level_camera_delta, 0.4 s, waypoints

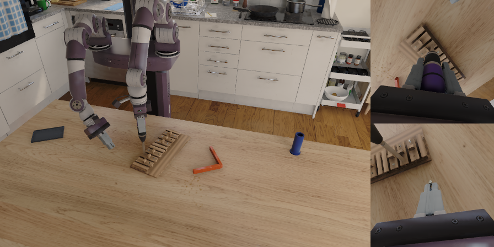R -329 802 954, 55 78 -29, -58 11 -80, 2. L -184 697 954, 0 100 0, -21 0 98, 35. Base. Camera 876, 0 58 81, 100 0 0

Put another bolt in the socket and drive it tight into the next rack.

R582504456477494484498 L501504500500500500491 B500500500
